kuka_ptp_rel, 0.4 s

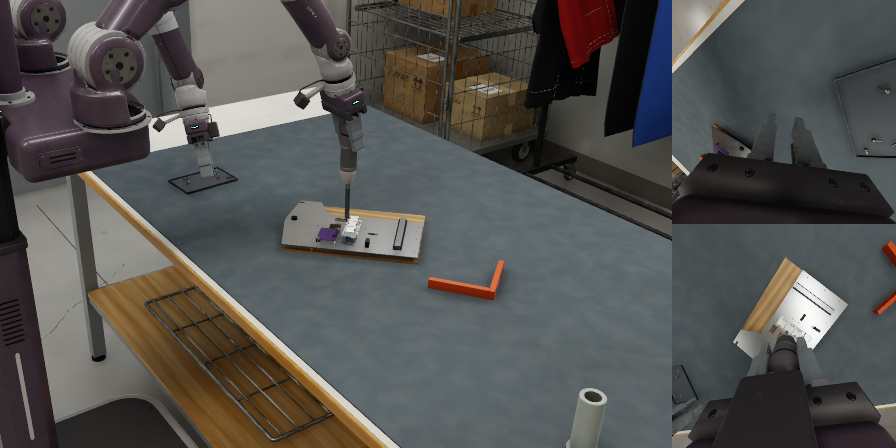R joints 1 41 23 79 -1 23 1, 573 -201 222, 26 -1 -97, -2 -100 1, 36. L joints 5 29 86 42 45 36 -78, 397 124 74, -4 -43 -90, 53 76 -38, 24. Torso joints 810. Base. Camera -430 -1482 845, 54 71 -45, 80 -59 2

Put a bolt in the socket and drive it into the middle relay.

R: PTP_REL {A1 0.00, A2 0.58, A3 0.20, A4 -0.24, A5 -0.02, A6 -0.55, A7 0.02}
R: GRIP(26.1)
L: PTP_REL {A1 0.74, A2 0.58, A3 -0.62, A4 -0.40, A5 -8.15, A6 -1.35, A7 -19.77}
SET_torso({t1 5.1})
